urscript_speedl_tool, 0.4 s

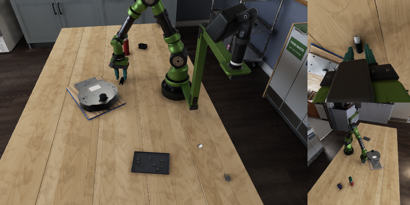R -192 730 1072, 0 100 0, 99 0 -13, 36. Camera 765, 0 65 76, 100 0 0

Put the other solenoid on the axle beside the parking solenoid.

speedl(in_tool([0.000, 0.001, 0.025, 0.00, 0.00, 0.00]), a=5)
rq_move(159)
